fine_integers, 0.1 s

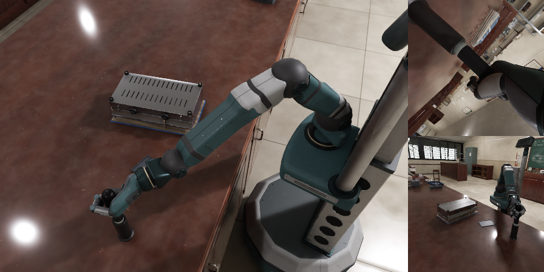R 488 657 182, 92 37 -12, -38 92 -9, 0, tips 35 60 105, 20 38 75, 5 38 76. Base. Camera 13 847 944, 34 -53 -78, -84 -53 -1
48762,65717,18217,-3992,16480,2213,0,3503,5996,10511,2031,3769,7452,513,3839,7574,0,0,0

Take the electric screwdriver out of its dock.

48801,65688,18344,-4001,16452,2198,0,3525,6373,10293,2076,4464,6048,515,3986,6320,-8,0,3
